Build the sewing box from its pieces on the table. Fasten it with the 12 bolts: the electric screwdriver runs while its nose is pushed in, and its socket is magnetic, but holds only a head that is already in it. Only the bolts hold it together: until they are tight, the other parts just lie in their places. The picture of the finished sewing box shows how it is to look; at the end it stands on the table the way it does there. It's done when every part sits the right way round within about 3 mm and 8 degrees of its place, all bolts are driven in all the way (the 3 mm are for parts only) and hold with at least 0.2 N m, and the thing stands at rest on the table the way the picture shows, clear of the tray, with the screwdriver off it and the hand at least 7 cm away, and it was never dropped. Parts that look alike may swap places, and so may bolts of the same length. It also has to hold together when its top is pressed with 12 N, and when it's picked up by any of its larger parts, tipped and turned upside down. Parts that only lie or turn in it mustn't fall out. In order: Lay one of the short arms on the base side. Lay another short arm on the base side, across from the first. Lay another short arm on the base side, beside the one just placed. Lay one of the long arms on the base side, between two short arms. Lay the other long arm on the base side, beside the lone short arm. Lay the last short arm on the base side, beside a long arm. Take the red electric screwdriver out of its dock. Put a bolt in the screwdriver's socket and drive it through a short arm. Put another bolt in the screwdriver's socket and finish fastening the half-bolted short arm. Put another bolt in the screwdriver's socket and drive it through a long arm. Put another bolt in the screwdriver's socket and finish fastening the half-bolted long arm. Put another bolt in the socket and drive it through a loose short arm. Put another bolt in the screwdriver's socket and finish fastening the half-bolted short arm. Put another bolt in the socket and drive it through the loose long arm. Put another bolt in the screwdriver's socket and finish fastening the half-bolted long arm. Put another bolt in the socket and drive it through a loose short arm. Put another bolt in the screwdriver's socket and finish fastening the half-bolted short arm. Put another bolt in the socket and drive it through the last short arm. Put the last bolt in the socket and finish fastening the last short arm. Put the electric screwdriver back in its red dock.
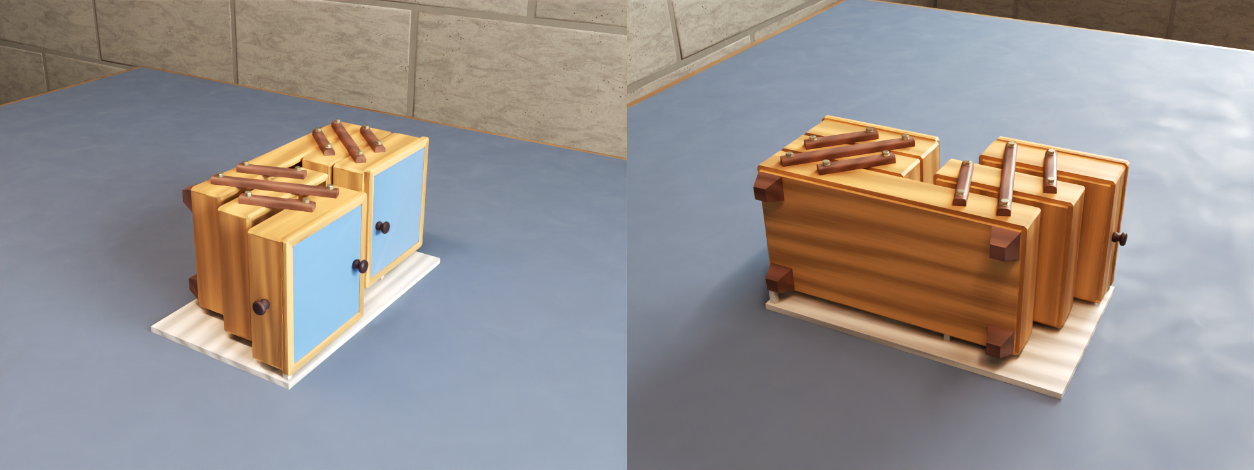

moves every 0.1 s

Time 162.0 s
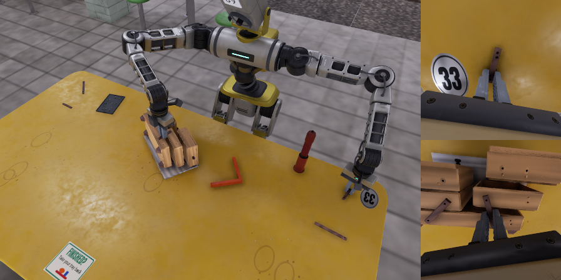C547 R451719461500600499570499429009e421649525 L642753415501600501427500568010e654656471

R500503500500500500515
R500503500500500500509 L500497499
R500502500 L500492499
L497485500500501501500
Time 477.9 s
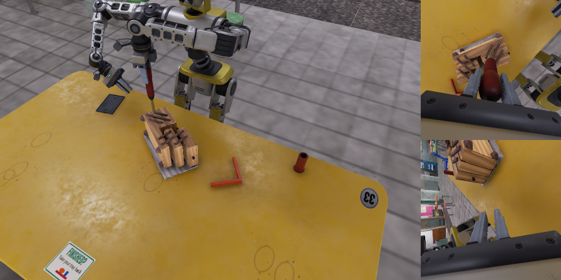C547 R400722541571558460433574489014e364657626 L441665483499600500514500599035e511625480

R485507508525518500500 L519501453
R485507508525518500500 L519500453
R484508508525519500500 L518500453
R485507508524520501500 L518500454
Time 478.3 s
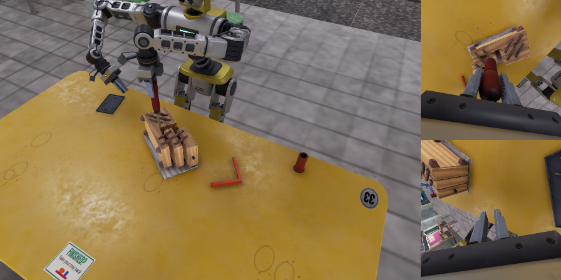C547 R393726544560572466437569534014e364656629 L449666462499600500514500599035e517628477

R485507508522521502500 L516502460
R485507508521522503500 L513504468
R485507509520523503500 L508504478
R485507509520524503500 L504503488
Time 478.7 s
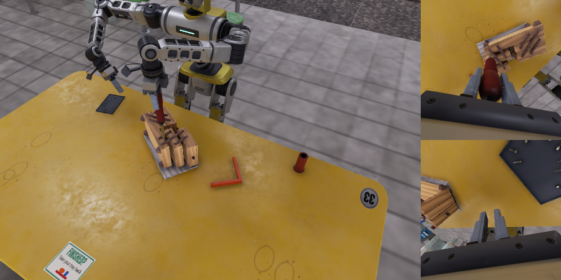C547 R387728548547584472452550572014e365655630 L453668450499600500514500599035e519630476

R485507509519524503500 L501502496
R485506509518524503494
R485506509517525504500
R485506509516526505500
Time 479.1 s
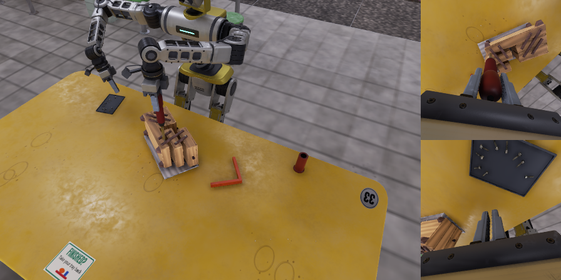C547 R380731552533592481481527594006e365655630 L454668449499600500514500599035e519630476

R484506508514527506500
R483506508512528507500
R483506509511528508500
R483505509510528509500
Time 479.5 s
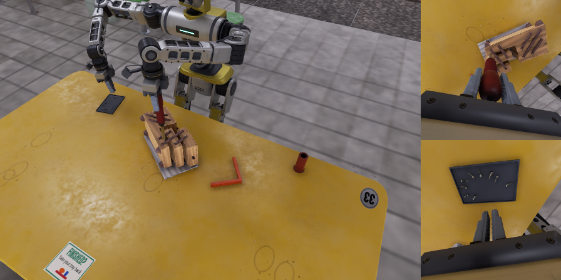C547 R373734555517598487519509598006e365655630 L454668450499600500514500599035e519630476

R484505509510529509500
R484507509510528508500
R486509508508524507500
R489510506507519505500
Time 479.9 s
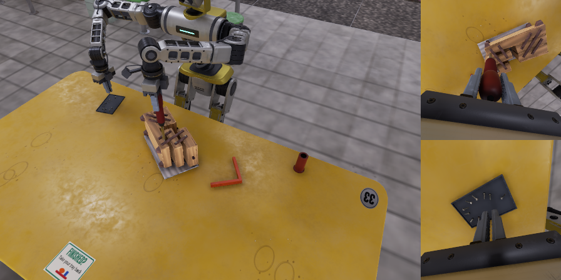C547 R366737559502600497553501585006e364655629 L454668450499600500514500599035e519630476

R493510504505513503500
R497509502502506502500
R499506502
R500503501
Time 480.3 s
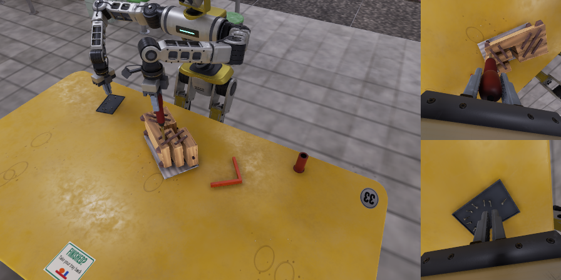C547 R365740560500600500560500580006e364657627 L454668450499600500514500599035e519630476

R500501500500500500500
R500500500
hold
hold
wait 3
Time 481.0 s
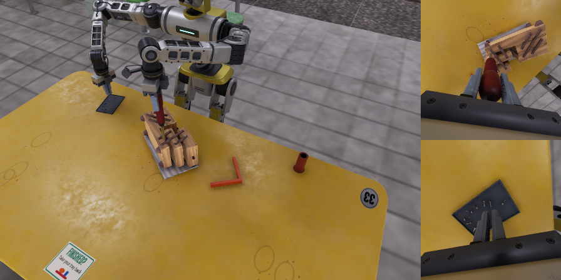C547 R365740560500600500560500580006e364657626 L454668450499600500514500599035e519630476

hold
hold
hold
hold
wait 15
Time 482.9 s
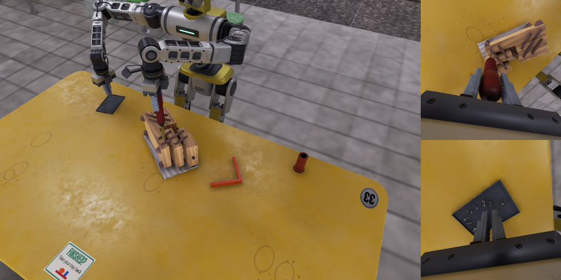C547 R365740560500600500560500580006e364657626 L454668450499600500514500599035e519630476

hold
hold
hold
hold
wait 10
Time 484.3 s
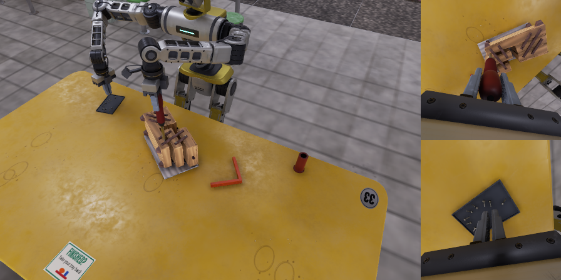C547 R365740560500600500560500580006e364657626 L454668450499600500514500599035e519630476

hold
hold
hold
hold
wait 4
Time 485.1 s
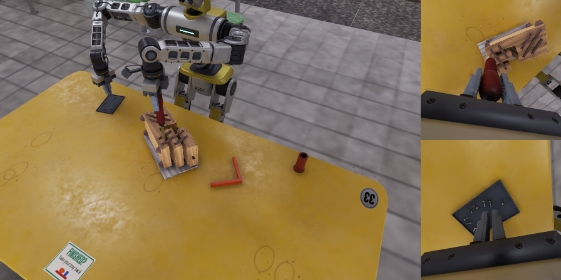C547 R365740560500600500560500580006e364657626 L454668450499600500514500599035e519630476

hold
hold
hold
hold
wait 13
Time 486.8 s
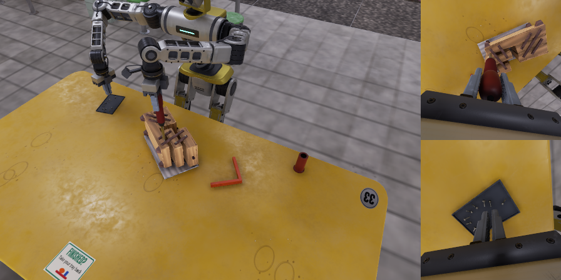C547 R365740560500600500560500580006e364657626 L454668450499600500514500599035e519630476

hold
hold
hold
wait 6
R500501500
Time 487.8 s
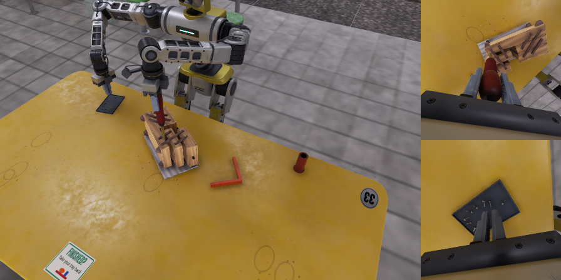C547 R365740560500600500560500580006e364657626 L454668450499600500514500599035e519630476

R500504500500501500500 L499500501
R500509500 L498501501
R501516499500502500500 L496503501
R501520499500502500500 L496503500
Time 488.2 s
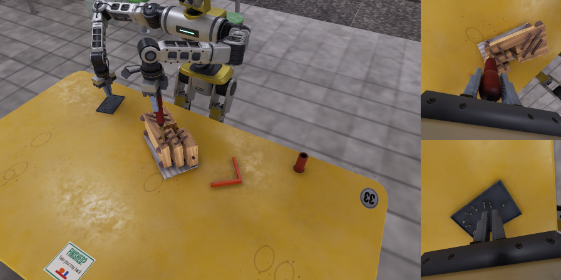C547 R365744560500600500562500579006e363658625 L453669450499600500514500599035e518631476

R500519499500502500500 L496504500
R501516500 L498503500
R501511500 L499503500
R500507500 L500502500
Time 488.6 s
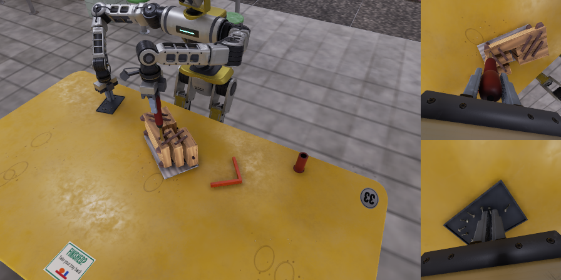C547 R365751559500600500563500578006e362660622 L451671450499600500514500599035e517632476

R500505500 L501502500
R500504500 L500501501
R500504501 L500501501
R499502500500500500494 L499501500
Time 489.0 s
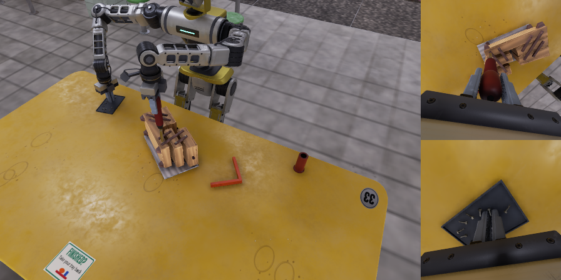C547 R366752559500600500563500578006e362660622 L452672450500600499514501599035e517632476

L500502500
L499503500
L500504500
L500504499
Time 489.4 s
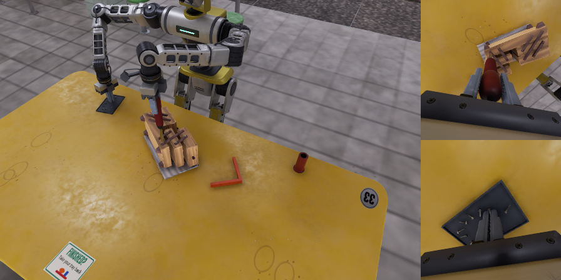C547 R366752559500600500563500578001e362660621 L452672450499600499514501599035e517632476

hold
hold
hold
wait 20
L499501500
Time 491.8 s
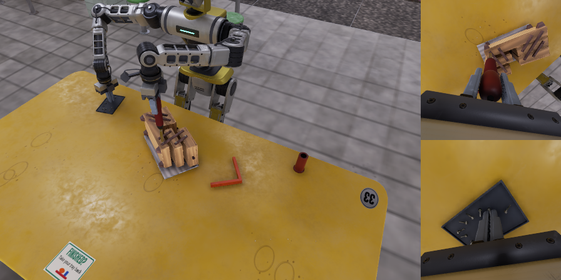C547 R366752559500600500563500578002e362661621 L452672450499600500514500599035e518632476

L499499500
L499497500
L499497500
L499496500
